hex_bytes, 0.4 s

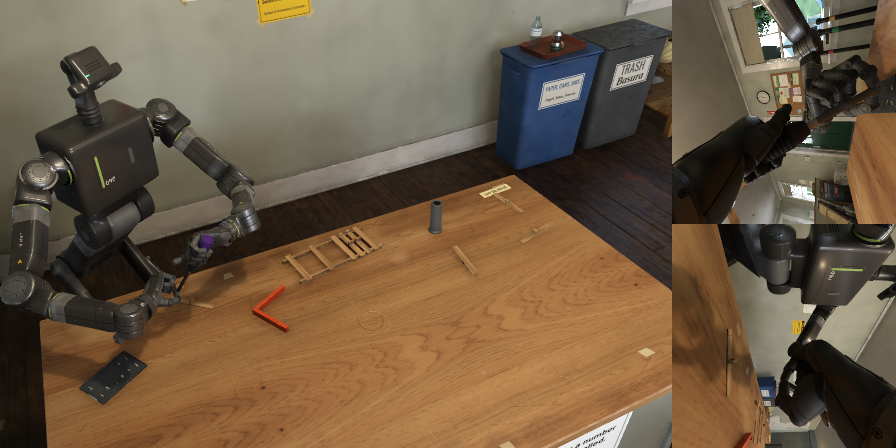R -490 1122 1227, 63 55 55, -46 -32 83, 0, tips 17 40 106, 19 52 108, 7 45 62, -10 43 56, -22 42 51. L -409 998 1164, -6 34 -94, 87 48 11, 0, tips 64 -97 79, 21 -34 81, 5 -28 68, -11 -27 64, -29 -45 75. Base. Camera 2001, -3 59 80, 100 5 0

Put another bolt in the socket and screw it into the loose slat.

8068177F45A37F5794FFF80080080080080080080080080080080080080080080080877A7EFA557D0899FFF800800800800800800800800800800800800800800800800800800
